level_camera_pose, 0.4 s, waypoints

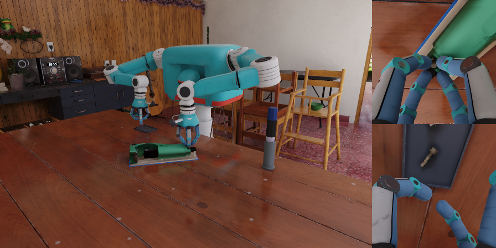R -269 407 1383, -8 100 -2, -97 -8 -24, 12, tips 0 -13 111, 92 0 112, 0 13 111, -95 0 110. L 2 385 968, 0 100 1, -100 0 -6, 13, tips 0 14 123, 13 0 123, 0 -13 123, -14 0 123. Base. Camera 1216, -1 30 95, 100 2 0
R433602596492600498403492476012t500500500i500500500m500500500r500500500 L500596492500600501400500494013t500500500i500500500m500500500r500500500 B500500500

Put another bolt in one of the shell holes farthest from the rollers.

R435602595495600499403495475012i504500496r498500498 L500592492500600501400500494026t500507501i505500500m500494500r496500500
